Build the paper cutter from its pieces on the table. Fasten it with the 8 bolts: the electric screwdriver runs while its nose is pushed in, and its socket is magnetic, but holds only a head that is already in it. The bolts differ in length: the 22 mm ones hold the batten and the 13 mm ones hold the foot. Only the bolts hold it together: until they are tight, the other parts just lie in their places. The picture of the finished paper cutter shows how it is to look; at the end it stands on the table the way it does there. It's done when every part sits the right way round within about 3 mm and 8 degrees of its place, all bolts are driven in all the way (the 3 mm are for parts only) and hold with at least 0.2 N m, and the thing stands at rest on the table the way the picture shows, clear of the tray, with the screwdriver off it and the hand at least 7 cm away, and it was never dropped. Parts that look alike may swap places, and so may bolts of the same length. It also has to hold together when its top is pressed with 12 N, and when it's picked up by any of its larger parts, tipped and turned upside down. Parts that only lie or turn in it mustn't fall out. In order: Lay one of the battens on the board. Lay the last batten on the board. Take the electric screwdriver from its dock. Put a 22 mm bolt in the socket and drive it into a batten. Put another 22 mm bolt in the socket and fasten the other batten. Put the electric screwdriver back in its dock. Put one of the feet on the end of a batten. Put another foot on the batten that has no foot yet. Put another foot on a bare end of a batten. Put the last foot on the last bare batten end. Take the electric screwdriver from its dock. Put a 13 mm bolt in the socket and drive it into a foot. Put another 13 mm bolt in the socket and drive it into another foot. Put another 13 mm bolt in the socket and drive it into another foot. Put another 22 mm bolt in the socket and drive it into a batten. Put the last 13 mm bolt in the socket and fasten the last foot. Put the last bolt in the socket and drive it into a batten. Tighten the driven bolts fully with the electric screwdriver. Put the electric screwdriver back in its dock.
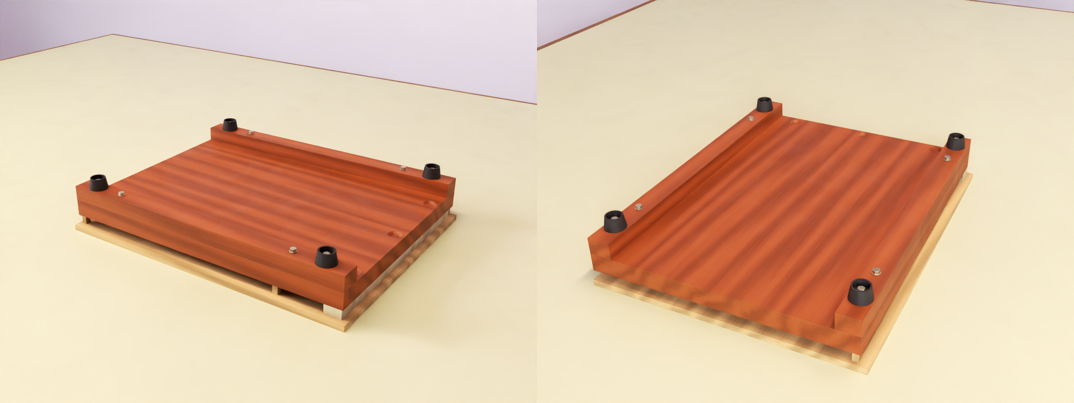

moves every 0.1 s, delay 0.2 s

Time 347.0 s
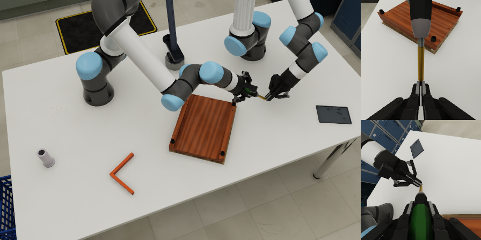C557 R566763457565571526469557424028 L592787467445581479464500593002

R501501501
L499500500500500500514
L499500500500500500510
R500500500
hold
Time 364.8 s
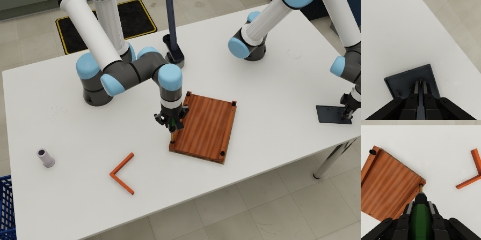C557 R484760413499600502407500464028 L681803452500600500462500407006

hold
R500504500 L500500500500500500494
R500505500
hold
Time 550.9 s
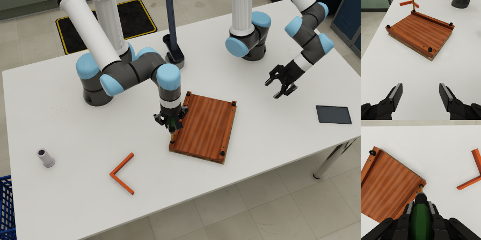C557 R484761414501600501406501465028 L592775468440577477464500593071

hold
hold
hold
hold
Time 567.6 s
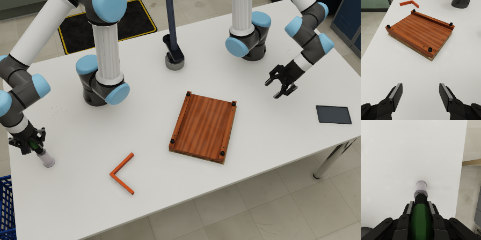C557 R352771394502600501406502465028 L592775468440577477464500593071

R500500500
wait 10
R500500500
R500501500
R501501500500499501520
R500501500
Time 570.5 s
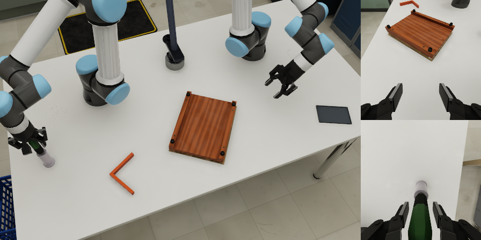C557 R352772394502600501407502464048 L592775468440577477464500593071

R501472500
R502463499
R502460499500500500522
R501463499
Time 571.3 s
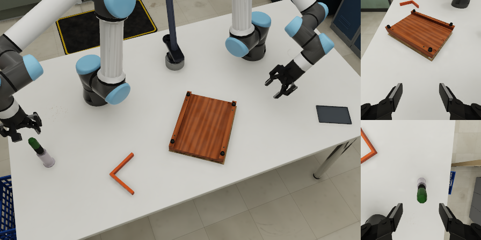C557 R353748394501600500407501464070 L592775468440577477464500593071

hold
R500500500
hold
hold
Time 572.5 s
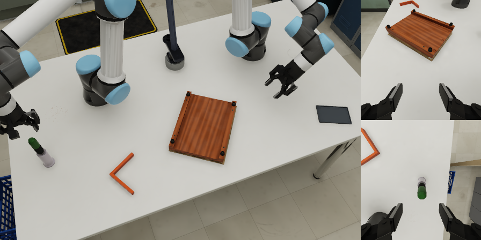C557 R353745394501600501407502464070 L592775468440577477464500593071

done
